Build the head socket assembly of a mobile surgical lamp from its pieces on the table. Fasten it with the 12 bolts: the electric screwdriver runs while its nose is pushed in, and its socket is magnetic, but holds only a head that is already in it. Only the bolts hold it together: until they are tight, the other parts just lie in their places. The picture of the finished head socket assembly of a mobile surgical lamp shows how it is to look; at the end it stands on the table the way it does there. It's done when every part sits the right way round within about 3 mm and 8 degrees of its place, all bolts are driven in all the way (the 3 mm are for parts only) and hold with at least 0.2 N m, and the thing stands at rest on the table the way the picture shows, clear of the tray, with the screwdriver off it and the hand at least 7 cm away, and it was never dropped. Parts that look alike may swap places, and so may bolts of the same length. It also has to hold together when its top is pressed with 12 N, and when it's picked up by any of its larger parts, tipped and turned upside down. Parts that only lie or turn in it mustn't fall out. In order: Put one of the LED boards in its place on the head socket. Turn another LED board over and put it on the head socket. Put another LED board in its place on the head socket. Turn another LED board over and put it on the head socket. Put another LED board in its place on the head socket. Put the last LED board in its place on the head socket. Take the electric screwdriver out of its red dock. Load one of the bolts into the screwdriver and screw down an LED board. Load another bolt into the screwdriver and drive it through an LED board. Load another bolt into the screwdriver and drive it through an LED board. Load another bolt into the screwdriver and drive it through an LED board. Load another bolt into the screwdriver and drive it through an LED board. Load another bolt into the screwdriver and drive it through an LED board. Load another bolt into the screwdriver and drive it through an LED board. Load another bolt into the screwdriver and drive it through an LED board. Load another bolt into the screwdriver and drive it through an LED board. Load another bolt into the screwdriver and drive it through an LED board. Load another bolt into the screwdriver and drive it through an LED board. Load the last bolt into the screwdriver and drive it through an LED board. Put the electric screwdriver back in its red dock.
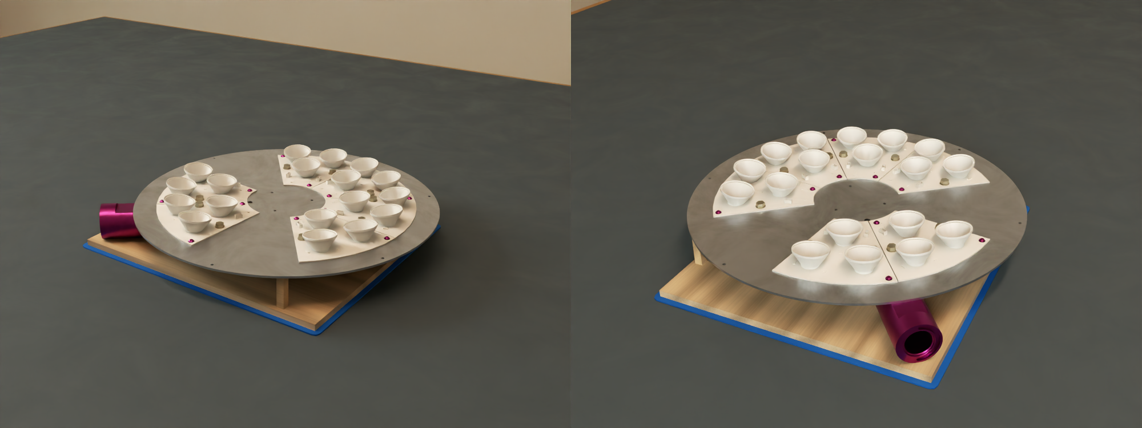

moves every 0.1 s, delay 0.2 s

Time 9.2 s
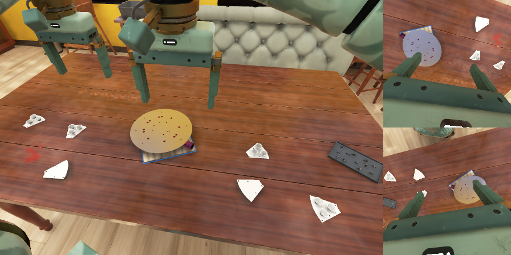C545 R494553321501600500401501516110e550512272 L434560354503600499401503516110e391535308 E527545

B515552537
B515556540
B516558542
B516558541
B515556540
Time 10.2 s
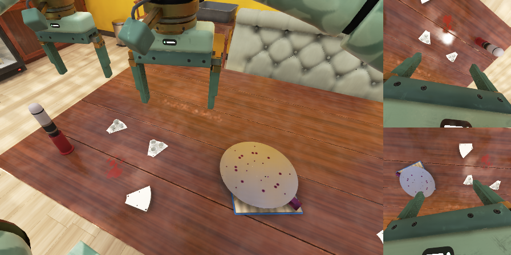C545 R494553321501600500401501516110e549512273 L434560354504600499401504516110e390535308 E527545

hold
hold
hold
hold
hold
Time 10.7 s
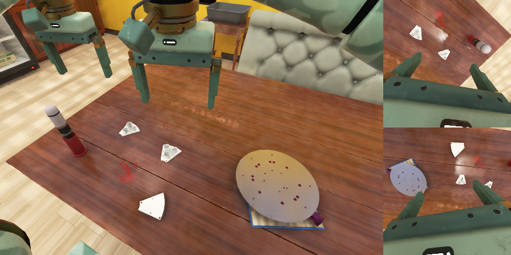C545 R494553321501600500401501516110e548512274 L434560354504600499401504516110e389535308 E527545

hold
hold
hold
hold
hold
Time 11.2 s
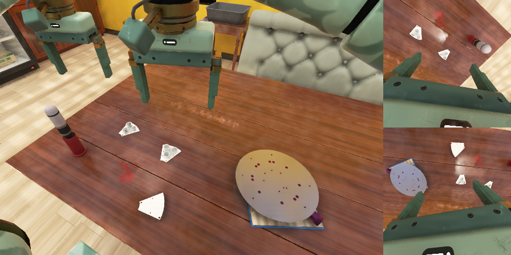C545 R494553321501600500401501516110e549512273 L434560354504600499401504516110e389535308 E527545

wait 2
E497500
E479500
E449501
E416501
E395501
E393501
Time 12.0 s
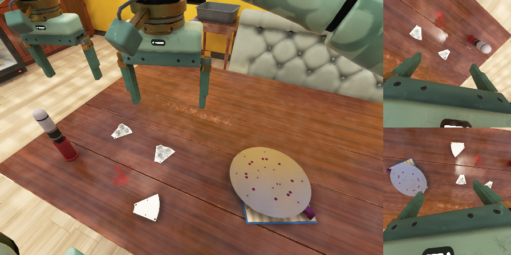C545 R487553320501600500400501508110e545512277 L425560348504600499400504508110e383535299 E523545

E411501
E443501
hold
hold
hold
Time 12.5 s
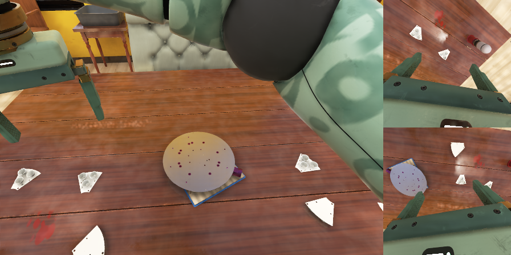C546 R445553302501600500409501459110e517512292 L377560297504600501409504459110e364535234 E494546

hold
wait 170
L500500500500500500474
L499505502500497500500
L498512504500494500500
L495522507500489500500
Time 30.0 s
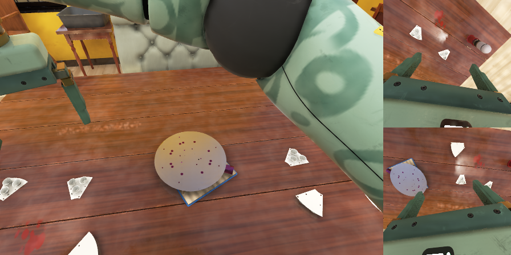C546 R443553300501600500410501456110e515512293 L375560293504600501410504456101e364535229 E492546

L492532510500485500500
L490541513500481500500e500508500
L489546515501478500500
L489549516501477501500
L489550517501477501500
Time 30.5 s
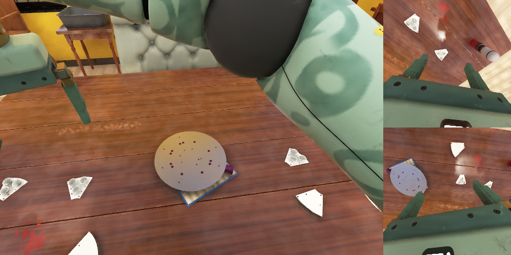C546 R443553300501600500410501456110e515512293 L371574297503600501423503436084e364539230 E492546

L489549517501476500500
L489549515501476500500
L489549515501477501500
L489547516501477501500
L490542515501479501500
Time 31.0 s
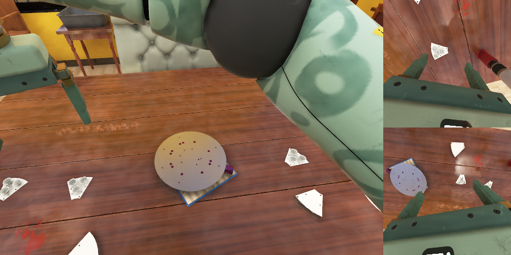C546 R443553300501600500410501456110e515512293 L366602306503600502458503409084e366547235 E492546

L492536512501482501500
L494526508501487500500
L497516505501492500500
L499507503501496501500
L500502501
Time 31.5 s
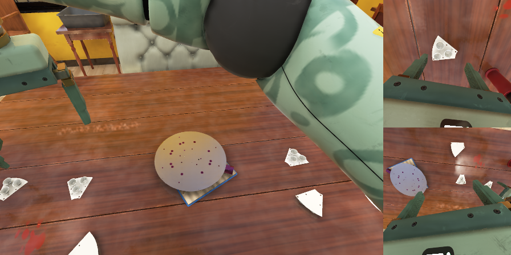C546 R443553300501600500410501456110e515512293 L361623313501600503491503400084e369555243 E492546

hold
hold
hold
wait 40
L501500500500500500478
L501502500500501500500
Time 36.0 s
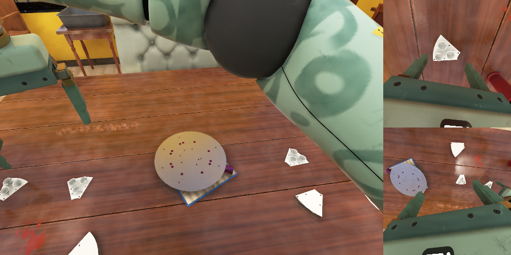C546 R443553300501600500410501456110e515512293 L360625314500600504495504400084e370556244 E492546

L502506501500503500500
L503510501500505500500
L503513501500506500500
L502515502500505500500
L502514502500504500500
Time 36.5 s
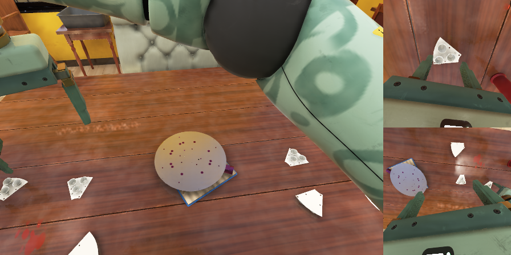C546 R443553300501600500410501456110e515512293 L361628315501600503489503401062e370557245 E492546

L501511501
L501508500
L501505499
L500502499
L500500500
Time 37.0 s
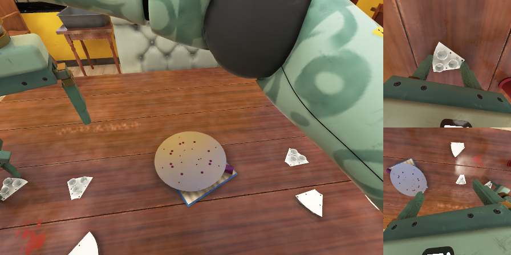C546 R443553300501600500410501456110e515512293 L362635315501600503485503401062e372560247 E492546

hold
hold
L500499499500501500483
hold
hold
hold
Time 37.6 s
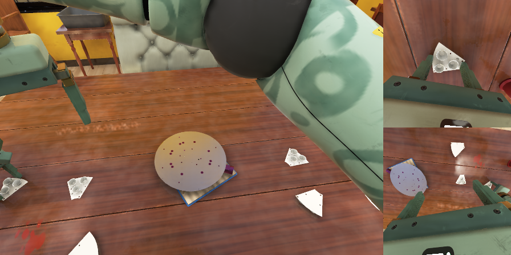C546 R443553300501600500410501456110e515512293 L362635315501600503484503401062e372561247 E492546

hold
L501500500500499500495
hold
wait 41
R501500499500500500474 L500499500
R504501500 L500497500
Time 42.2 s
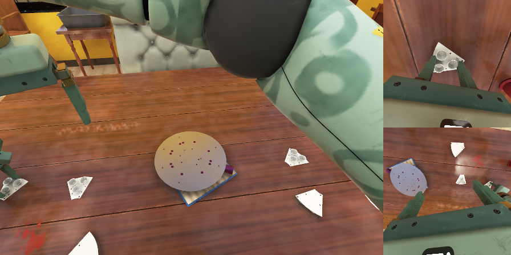C546 R443553300501600500410501456110e515512293 L362635315501600503485503401048e372561247 E492546

R509504501 L501493500501501500500
R519508501500499500500 L506485500501503500500
R530513501 L512478500500506500500
R539518502500499500500 L523474501499511500500
R544521503500498500500 L533473502499515500500
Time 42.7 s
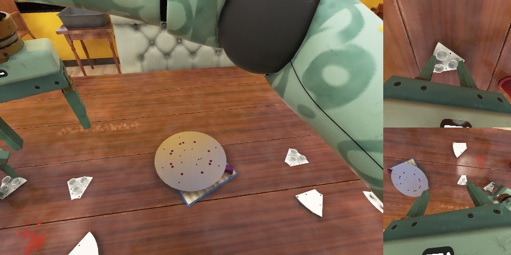C546 R449556300501600501411501455084e524513299 L363631316501600504481504402048e371558245 E492546

R547521503 L541477503500518500500
R548522503499498499500e546516519 L548484503500520499500
R548522503499498499500 L552491504499521499500
R548522503499498499500 L554497505499522500500
R549522503e547519509 L555499504500522500500
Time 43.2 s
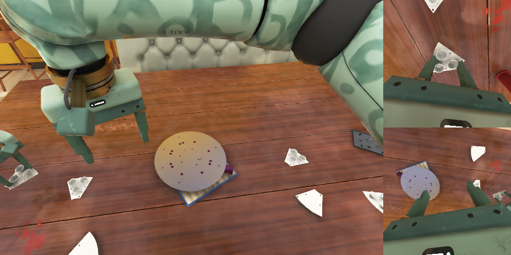C546 R470566302500600501412501453084e543518309 L381620317502600504455504411048e371556246 E492546

R548522503500498499500 L555499504500521499500
R548522504 L554500503500520499500
R549521503500498500500 L554499503500521500500
R549522503e549523493 L554500503500521500500
R548522504500498499500 L554500504500521500500
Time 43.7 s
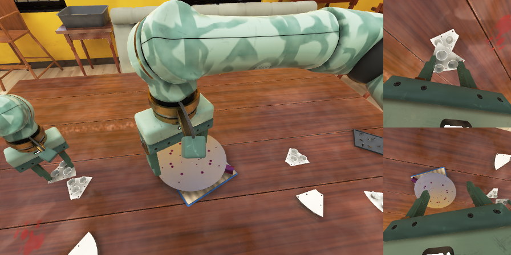C546 R496578304500600501413501450084e569527313 L410619319503600502424504435048e376559256 E492546

R547522503 L554500504500521500500
R548522502500498499500 L555499504500521500500
R549522502e548523475 L555498504500521499500
R549522503500498499500 L554499504500520499500
R548522503 L554500504500520500500
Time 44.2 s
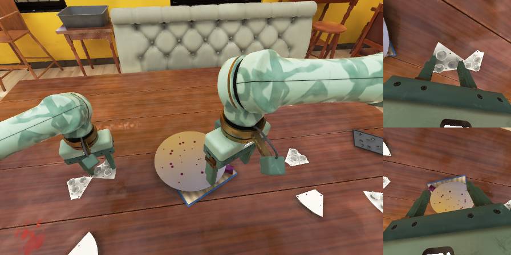C546 R522590306500600501415501447084e596539306 L439619322503600501404503471048e389563271 E492546

R547523503500498500500 L553501503501521500500
R547523503500498500500 L554500503501521500500e541508520
R547522502 L554499504500521499500
R547521503500499499500 L554499504500521499500
R548521504500498499500 L553499503501521500500
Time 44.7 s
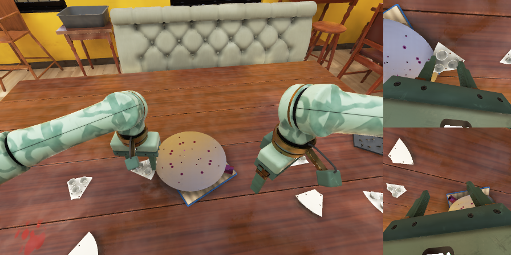C546 R548603308500600500417500444084e619549288 L468620324503600499401503510048e409566284 E492546

R547522503 L553500503501520500500
R545523503501498500500 L553501503501520500500
R541523503 L548504503501519499500
R536521502500498500500 L541507503501517499500
R526516502 L529508502500513499500
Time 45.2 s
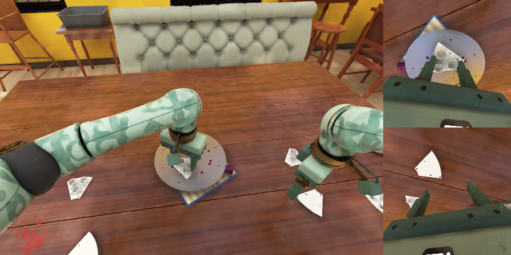C546 R573616310501600500419501441084e633548267 L497620327503600498412503547048e436567291 E492546

R517510501 L517507501500508500500
R508505500 L508504501501504500500
hold
hold
L499500500
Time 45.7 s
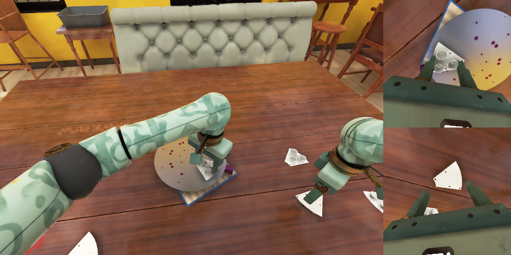C546 R586624311500600500420500440084e635546260 L511623328502600497424503565048e451568291 E492546

hold
hold
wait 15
L500501500
L499502501
L499504502500501500500
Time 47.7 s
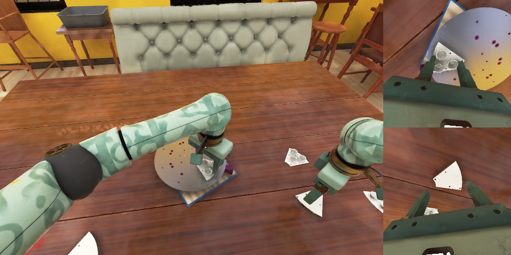C546 R586624311501600500420501440084e635546261 L511623328502600498424503565048e451568290 E492546

L500505502
L500506501
L500506500
L500504500
L500503500
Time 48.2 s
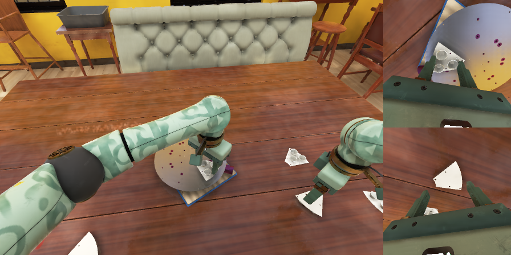C546 R586624311501600500420501440084e635546261 L511626329502600497425503566048e452569290 E492546

hold
L499502499
hold
hold
hold
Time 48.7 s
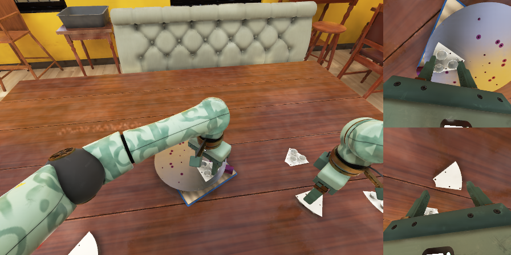C546 R586624311501600500420501440084e635546261 L511627329502600498425503566048e452570290 E492546

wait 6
L500501500499500500514
L500501500499500500507
hold
hold
hold
hold
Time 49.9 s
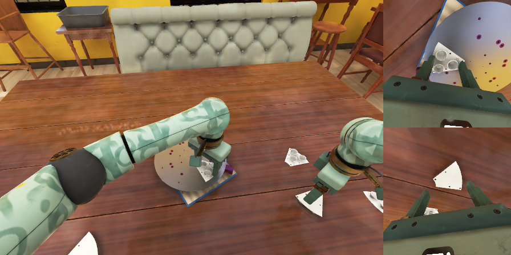C546 R586624311501600500420501440084e635546261 L511628329502600497425504566055e452570290 E492546

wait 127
Le499495503
L500499499e497485507
Le497477509
Le498475509
L500499500500500500500e500475508
Le502475506
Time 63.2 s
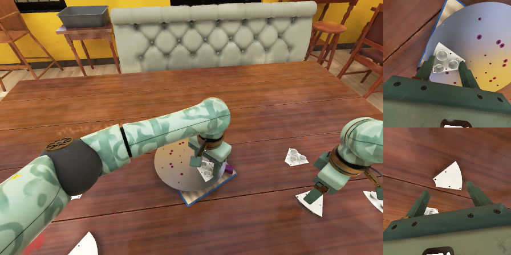C546 R586624311501600500420501440084e635546260 L511628329502600497425504566055e451564292 E492546

L499499500e503479504
hold
hold
hold
hold
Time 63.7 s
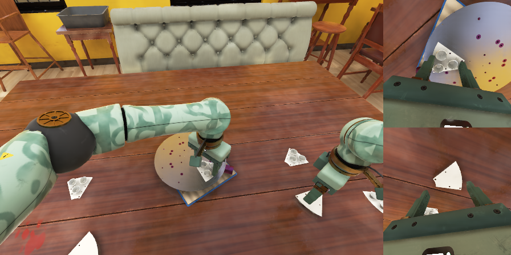C546 R586624311501600500420501440084e635546261 L511628330502600497425503566055e452554295 E492546

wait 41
L500496499
L499492499
L495486496500503500500
L490482493500508500529
L482483487500514500500
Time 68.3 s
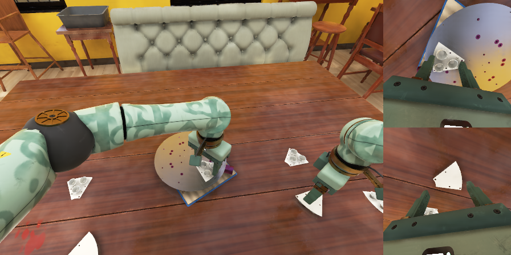C546 R586624311501600500420501440084e635546261 L511626329502600497425504566055e451553295 E492546

L473486480500519500500
L465491475500523500500
L459496472499525501500
L457499470499527501500
L457500470499527500500
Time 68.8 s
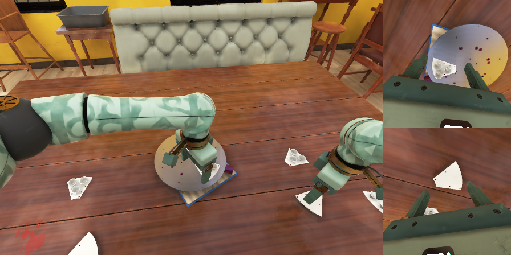C546 R586624311500600500420501440084e635546261 L499619321502600497446503584084e434548296 E492546

L457500470499527500500
L458500470499527501500
L458500469499527501500
L458501469499527501500
L458501470499528500500
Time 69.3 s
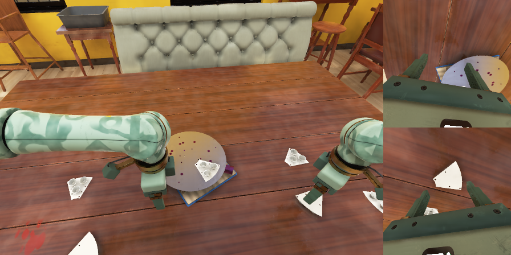C546 R586624311500600500420501440084e635546261 L477618306500600497494503600084e409549289 E492546

L458500470499528500500
L457500469500527501500
L457501469500527501500
L458503470499527501500
L460506471499527501500
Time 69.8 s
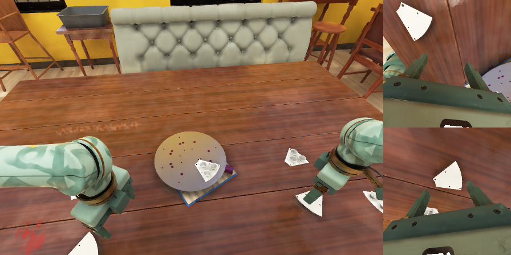C546 R586624311500600500420501440084e635546261 L455618290499600498543503590084e386550272 E492546

L465509474499525500500
L471512478499521500500
L479511485500515501500
L487509491500509501500
L494505495500505500500
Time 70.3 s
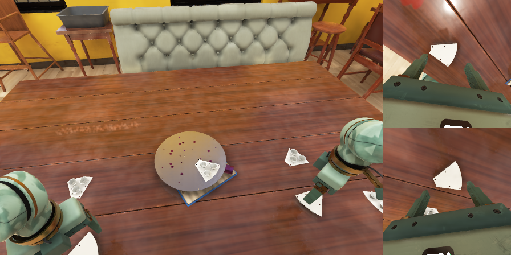C546 R586624311500600500420501440084e635546261 L436622276498600498580503560084e370551247 E492546

hold
hold
hold
hold
hold
hold
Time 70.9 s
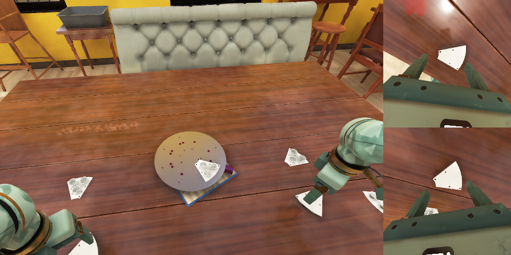C546 R586624311501600500420501440084e635546261 L432625273497600499585503553084e368552242 E492546

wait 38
L500501500
L501503500500499500500
L503506501
L504510502500499499500
L505513502501498499500
L505514502501498499500
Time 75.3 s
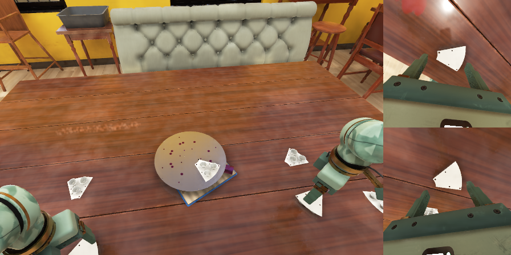C546 R586624311501600500420501440084e635546261 L433627274497600498584503554084e369552243 E492546

L504514502
L502512501500499500500
L501508499
L500505499
L500503500
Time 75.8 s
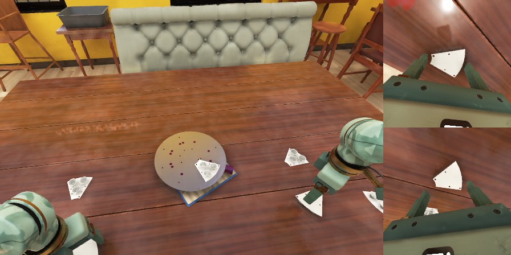C546 R586624311501600500420501440084e635546261 L435634275498600499583502556084e370557245 E492546

hold
hold
L500500499501500500483
hold
hold
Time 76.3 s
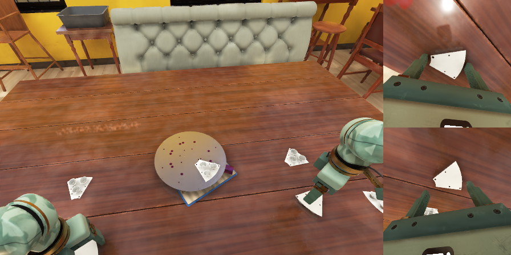C546 R586624311501600500420501440084e635546261 L435635275498600499583502556084e371558246 E492546

L500499500500500500494
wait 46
R499499499500500500480
R494495499500502503500 L500496499
R486491500499504508500 L501490500500499499500
R474486499496507514500 L505483502499495495500
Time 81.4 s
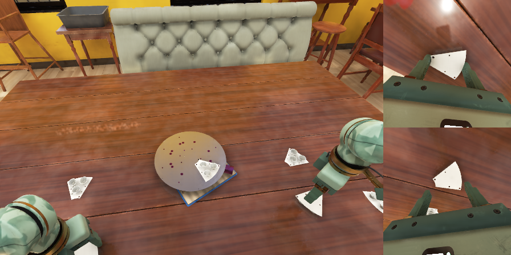C546 R585624311500600500420500440065e635546261 L435635275498600500583502556070e371558245 E492546

R463483499494509519500 L511477506498489490500
R451482499492511524500 L519473510497481483500
R443482499490513527500 L528471515496473477500
R439483499489513529500 L537471520493466470500
R438484499488513529500 L543473523489464466500
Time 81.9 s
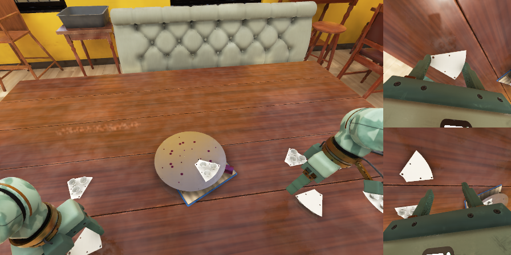C546 R566615311467594493417468455064e635546262 L441624278518598498567489573070e369553243 E492546

R438484499487512528500 L545476525484464464500
R439484500486511528500 L545477526480467463500
R440483500485510528500e487521519 L544477527476470462500
R440483500484508528500 L544476526472473462500
R441483500483507528500 L543476526469478462500
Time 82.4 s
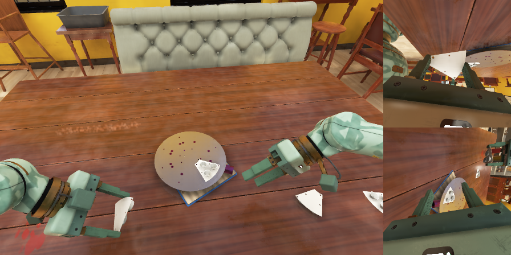C546 R530605310420558484443418490064e629555272 L467609292577564504496499600070e370557243 E492546

R443483499483506528500e474546511 L541476525468482463500
R450484499484505525500e472551503 L536478523470487466500e526550505
R458487500486504521500e471550496 L530481519474491470500e530555497
R470491500491504515500e476539493 L521487513481494478500e527545493
R482494500495503509500e484526492 L512493508488496486500
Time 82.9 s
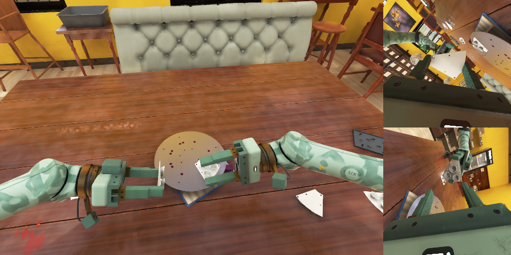C546 R505598310403515482482404519064e618573277 L487597303599514509485555582070e378573248 E492546

R492497499497501505500 L506497503
hold
hold
hold
hold
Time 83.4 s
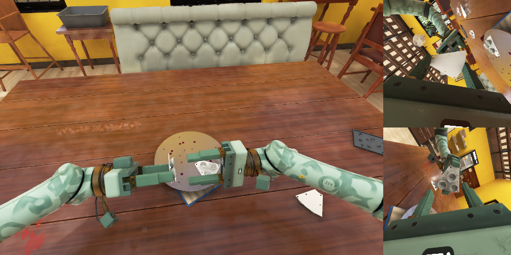C546 R498596311401501484494404527064e611586275 L491594307599498512492569572070e386586246 E492546

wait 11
R499499500500500500495
R497499499
R494499498e496506499
R490499498500501500500
R487500498e491510499
R486500498500501500500e488512498 L500499500
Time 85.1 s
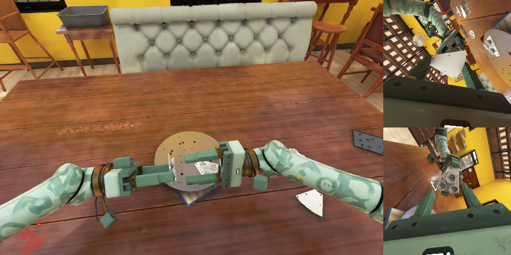C546 R496596310401501484495404527059e610587275 L491594306599498512492569572070e386586246 E492546

R487500498
R489499498
R493499499
R496500499
R498500499
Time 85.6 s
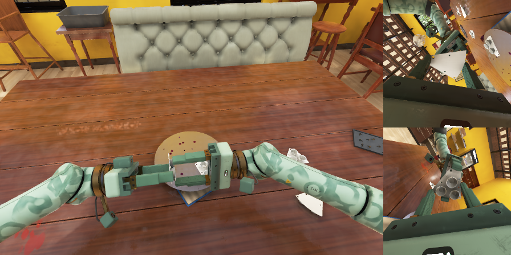C546 R489596309401501486495404527059e605591275 L491594307599498512492569572070e386586246 E492546

hold
hold
R500499500500500500486
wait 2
R500500499
hold
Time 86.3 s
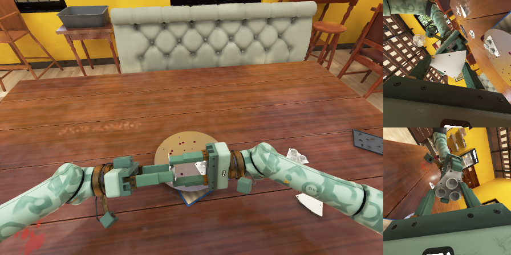C546 R488596309401501486495404527059e604591276 L492594307599498512492569572070e386586246 E492546

hold
hold
R500499500501500500494
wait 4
L500500499499500500514
L500500499499500500511
hold
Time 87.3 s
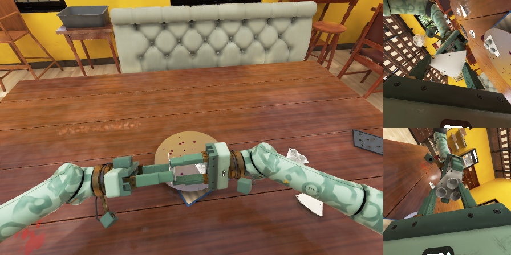C546 R488596309401501486495404527049e604591276 L491594307599498512493568572070e386586246 E492546

R500500499
hold
hold
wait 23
R501500500 L499500500e501503497
R503500501 L495500499
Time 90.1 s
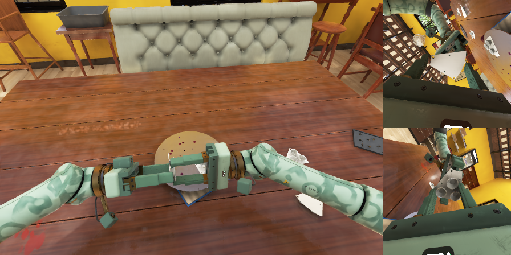C546 R488596309401501486495404527049e604591276 L491594306599498512493569572081e386586246 E492546

R505502504504499497500 L489500498e497502491
R505505509510497492500 L481501498501500502500e494499487
R502510516517495486500 L472504499503501508500e489493488
R498515523525492480500 L464509501505503515500
R495519529531489475500 L458515505507504523506
